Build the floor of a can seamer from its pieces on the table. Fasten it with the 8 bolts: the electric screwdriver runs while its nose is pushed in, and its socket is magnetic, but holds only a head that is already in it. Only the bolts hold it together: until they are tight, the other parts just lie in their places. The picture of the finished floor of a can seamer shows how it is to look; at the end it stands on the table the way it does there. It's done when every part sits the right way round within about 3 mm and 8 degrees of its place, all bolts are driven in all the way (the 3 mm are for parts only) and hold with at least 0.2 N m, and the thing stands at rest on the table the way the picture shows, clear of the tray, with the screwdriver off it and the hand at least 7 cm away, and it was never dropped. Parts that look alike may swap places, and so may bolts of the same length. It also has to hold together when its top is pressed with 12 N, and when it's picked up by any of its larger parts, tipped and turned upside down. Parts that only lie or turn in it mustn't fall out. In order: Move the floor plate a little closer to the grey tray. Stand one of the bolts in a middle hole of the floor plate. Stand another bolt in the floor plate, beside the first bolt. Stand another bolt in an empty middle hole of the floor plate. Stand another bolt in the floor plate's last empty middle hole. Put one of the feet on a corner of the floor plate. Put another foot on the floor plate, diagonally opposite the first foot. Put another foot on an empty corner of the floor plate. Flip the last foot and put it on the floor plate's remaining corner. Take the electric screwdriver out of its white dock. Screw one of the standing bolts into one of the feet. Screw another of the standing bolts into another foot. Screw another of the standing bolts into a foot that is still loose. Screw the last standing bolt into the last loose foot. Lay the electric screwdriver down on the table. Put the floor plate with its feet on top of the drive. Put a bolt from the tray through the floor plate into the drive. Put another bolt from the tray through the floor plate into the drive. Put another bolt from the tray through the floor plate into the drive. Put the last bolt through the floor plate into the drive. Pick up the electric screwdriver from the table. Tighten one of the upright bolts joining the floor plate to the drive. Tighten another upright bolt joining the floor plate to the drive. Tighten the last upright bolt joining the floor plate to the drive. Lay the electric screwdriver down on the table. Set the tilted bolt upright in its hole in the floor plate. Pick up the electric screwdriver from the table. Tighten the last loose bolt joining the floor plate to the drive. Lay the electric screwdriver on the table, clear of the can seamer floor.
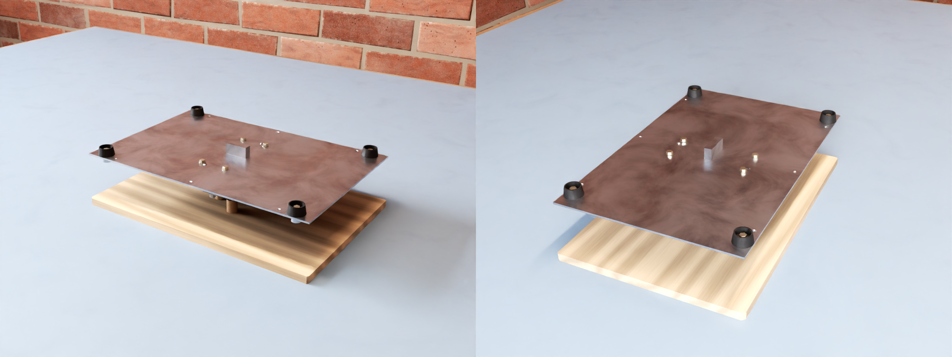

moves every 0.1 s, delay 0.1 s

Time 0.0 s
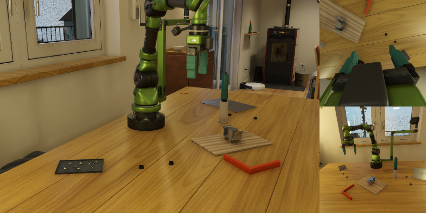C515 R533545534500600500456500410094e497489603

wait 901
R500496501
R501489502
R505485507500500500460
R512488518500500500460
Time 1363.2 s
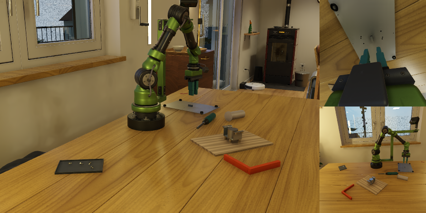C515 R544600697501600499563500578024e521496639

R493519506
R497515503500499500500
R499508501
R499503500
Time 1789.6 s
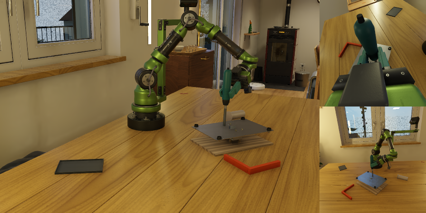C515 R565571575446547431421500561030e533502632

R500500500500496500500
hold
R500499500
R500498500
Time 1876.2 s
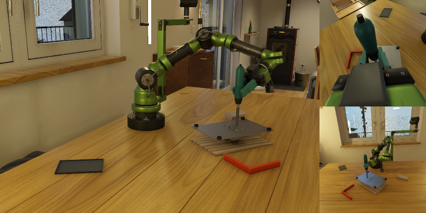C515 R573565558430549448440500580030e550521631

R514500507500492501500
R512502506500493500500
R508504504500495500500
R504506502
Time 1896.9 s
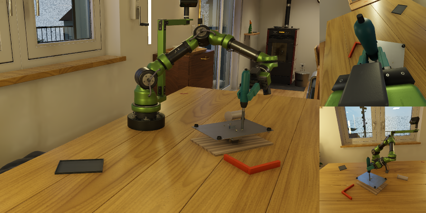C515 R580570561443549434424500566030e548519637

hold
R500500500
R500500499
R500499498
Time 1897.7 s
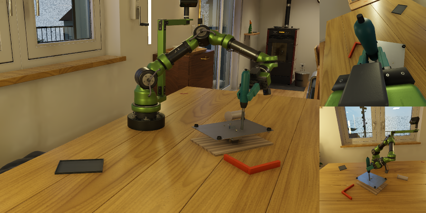C515 R579570561443549434425500566030e548519636

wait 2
R501500500
hold
R500500500
hold
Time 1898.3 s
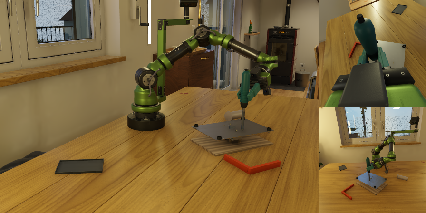C515 R580570561443549434424500566030e548519636

hold
Re502504506
hold
hold
hold
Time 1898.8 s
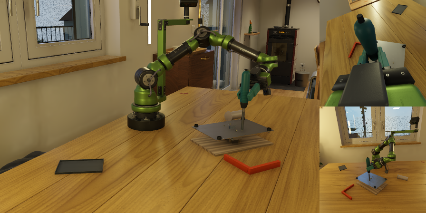C515 R580570561443549434424500565030e549520638

hold
hold
hold
hold
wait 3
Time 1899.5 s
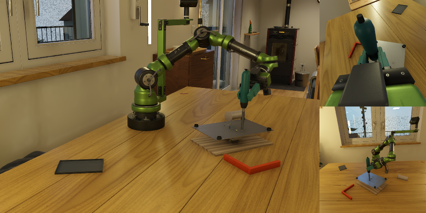C515 R580570561443549434424500566030e549520638

hold
hold
hold
hold
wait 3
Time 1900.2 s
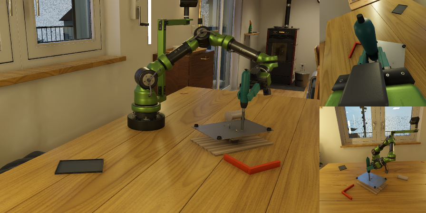C515 R580570561443549434424500566030e549520638

hold
hold
hold
hold
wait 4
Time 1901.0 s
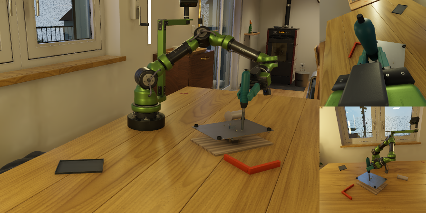C515 R580570561443549434424500566030e549520638

R500500500
R500501501
R500502501
R501503501
R501504501500500500500
R500505501
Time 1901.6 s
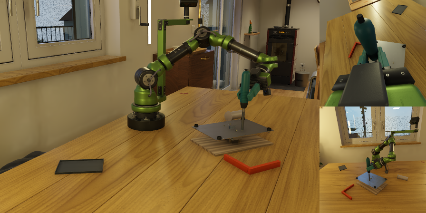C515 R580570561443548434424500566030e549520638

hold
hold
hold
hold
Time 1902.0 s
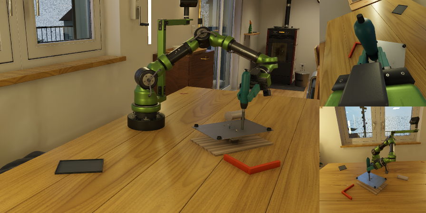C515 R580571561443548434424500565030e549520638

R500504500
hold
hold
R500504501
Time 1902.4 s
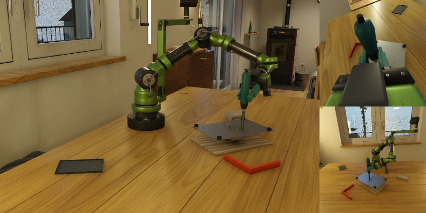C515 R580571561443548434424500565030e549521638

hold
hold
hold
hold
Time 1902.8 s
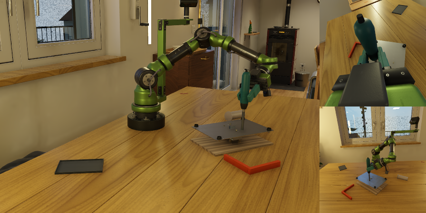C515 R580571561443548434424500565030e549521638

R500504500
hold
hold
R500504501
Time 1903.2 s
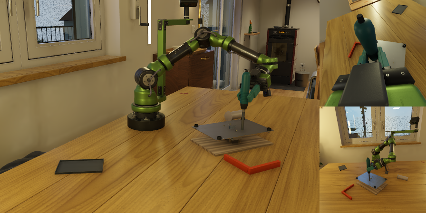C515 R580571561443548434424500565030e549521638

hold
hold
hold
hold
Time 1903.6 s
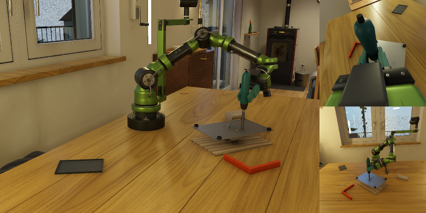C515 R580571561443548434424500565030e549521638

R500504500
hold
hold
R500504501
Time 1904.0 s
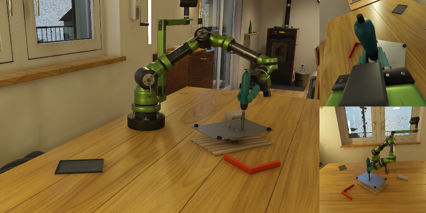C515 R580572561443548434424500565030e549521638

hold
hold
hold
hold
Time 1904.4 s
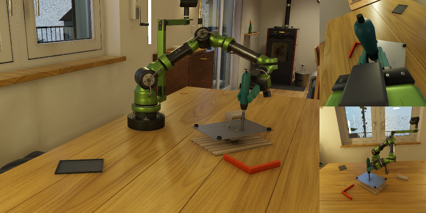C515 R580572561443548434424500565030e549521638

hold
R500504501
hold
R500502501
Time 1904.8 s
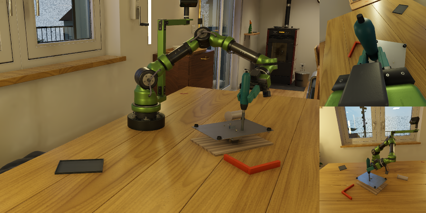C515 R580572561443548433424500565030e549521638

R500499500500500500500
R500500500
hold
hold
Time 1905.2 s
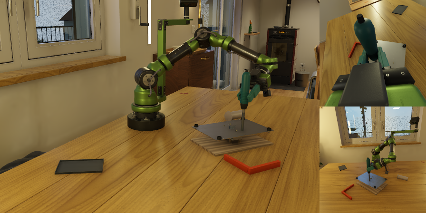C515 R580571561443548433424500565030e549521638

hold
hold
hold
hold
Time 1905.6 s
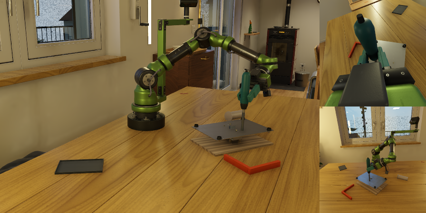C515 R580571561443548433424500565030e549521638

hold
hold
R500502500500499500500
R500502500500497500500
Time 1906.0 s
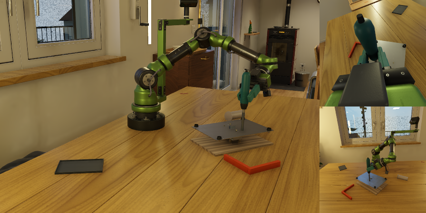C515 R580571561443548433424500565030e549521638

R500502500500496500500
R500501500500497500500
R500500500
R500499500
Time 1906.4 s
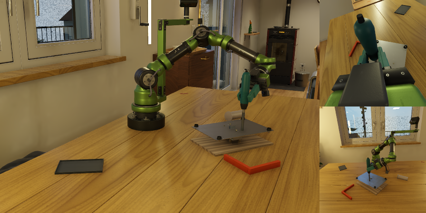C515 R580571561446548431421500562030e548519639

R500498500
R500496500
R500495500
R500496500
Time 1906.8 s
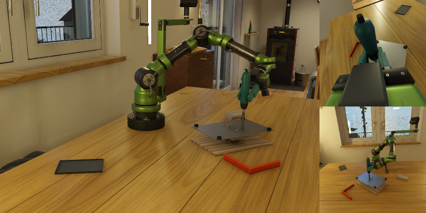C515 R580571561446548431421500562030e548519639

hold
hold
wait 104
R500498501
R500494502500501499500
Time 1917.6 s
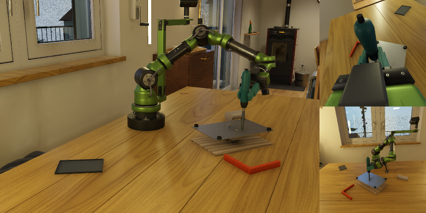C515 R580570561446548431421500562030e547519639

R499489504500502498500
R498488508500506497500
R497489513500510497500
R496492518500513497500
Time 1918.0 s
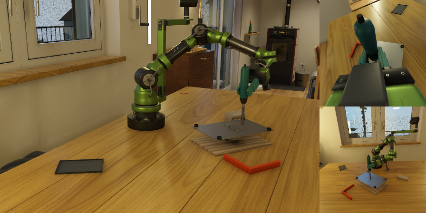C515 R579566564443550435426503567030e546517639

R494494522500515497500
R491498523500516499500
R490501521501516501500
R490502515501514502500
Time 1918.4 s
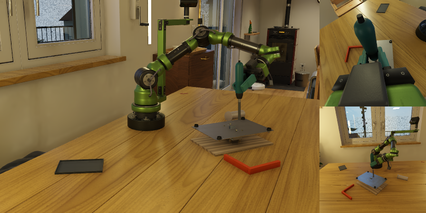C515 R576564573432552449443504582030e548520640

R491502510501512503500
R493502507501511504500
R495502505500509503500
R496504504500506502500
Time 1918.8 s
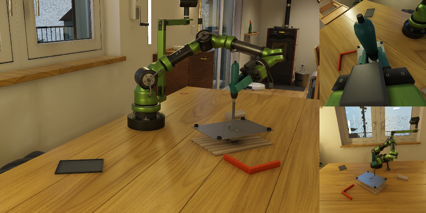C515 R573565578421550464458501591030e551524638

R497505504
R498503503501501501500
hold
hold
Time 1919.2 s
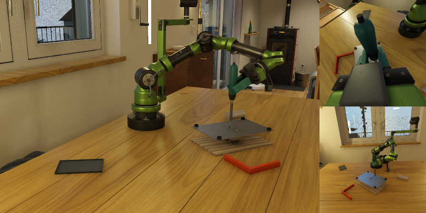C515 R571567579419549467462500593030e552525638

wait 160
R500500499
R500503499
R500505499
R499505499
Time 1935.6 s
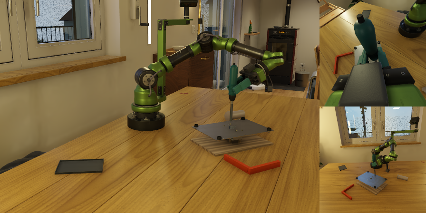C515 R571568579419549467462500593030e552525637

R499503499
R500502500
hold
R500501500
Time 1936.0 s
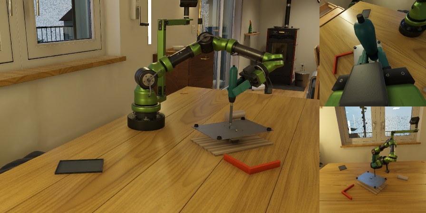C515 R571569578419549467462500593030e553526637

R500500500
hold
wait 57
R500499501
hold
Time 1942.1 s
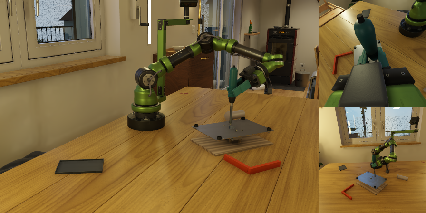C515 R571569578419549467462500593030e553526637

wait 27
R500500500
hold
R500501500
hold
R500501500
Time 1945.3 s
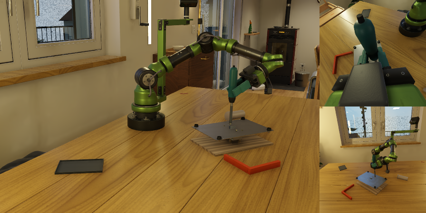C515 R571569579419549467462500593030e553526638

hold
hold
R500500500
hold
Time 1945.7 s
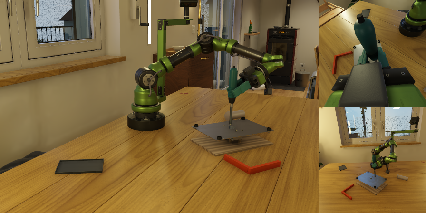C515 R571570579419549467462500593030e553526638

hold
R500500500
hold
R499500499
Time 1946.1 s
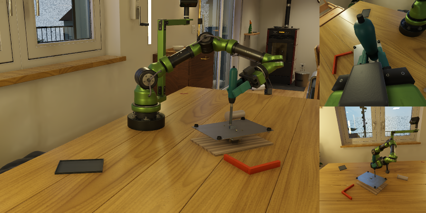C515 R571570579419549467462500593030e553526638

hold
hold
R500499500
hold
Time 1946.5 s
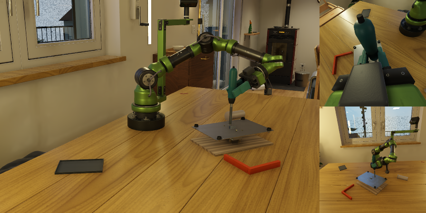C515 R571570578419549467462500593030e553526638

hold
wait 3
R500500500
hold
hold
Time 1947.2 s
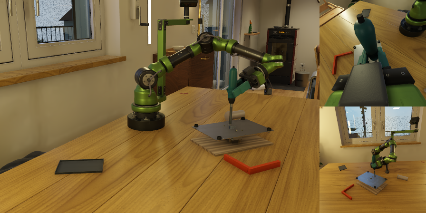C515 R571570578419549467462500593030e553526638

hold
hold
hold
hold
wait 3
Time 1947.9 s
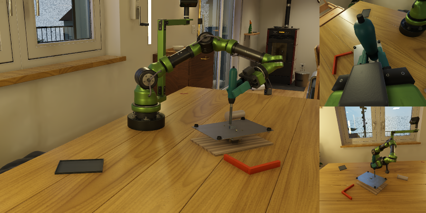C515 R571570578419549467462500593030e553526638

hold
hold
hold
hold
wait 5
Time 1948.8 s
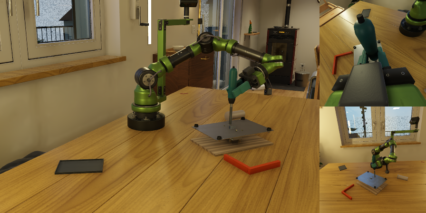C515 R571570578419549467462500593030e553526638

hold
hold
hold
hold
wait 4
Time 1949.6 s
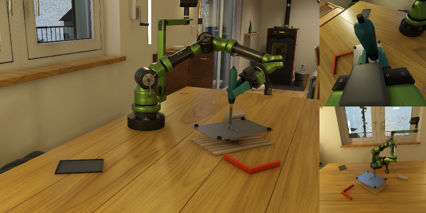C515 R571570578419549467462500593030e553526638

hold
hold
hold
hold
R500500500
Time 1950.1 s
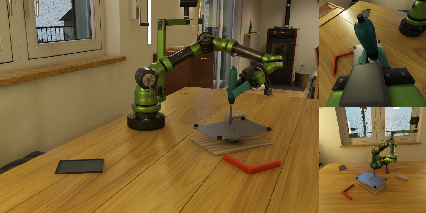C515 R571570578419549467462500593030e553526638

R500501500
R500502500
R500503500
R500504500
R500504501
hold
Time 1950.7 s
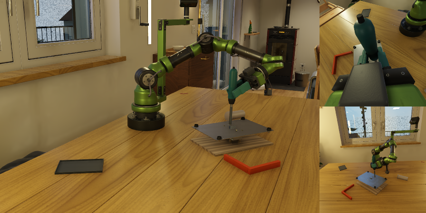C515 R571571578419549467462500593030e553526637

R500503501
hold
R500504500
hold
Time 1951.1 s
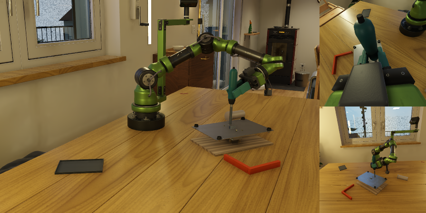C515 R571571578419548467462500592030e553527638

hold
hold
R500503501
hold
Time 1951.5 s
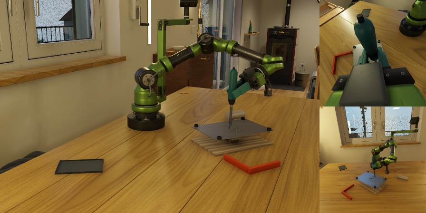C515 R571571578419549467462500593030e553527637

hold
hold
hold
hold
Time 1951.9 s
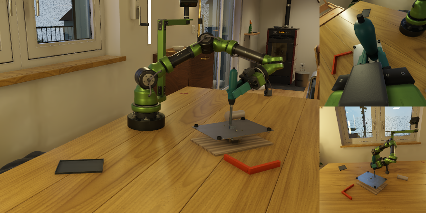C515 R571571578419548467462500592030e553527638

R500504501
hold
hold
hold
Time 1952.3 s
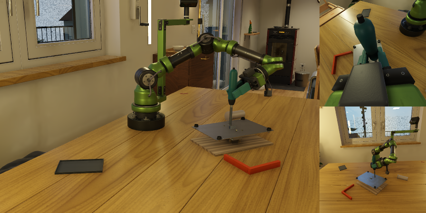C515 R571571578419548467462500592030e553527638

hold
hold
hold
R500504500
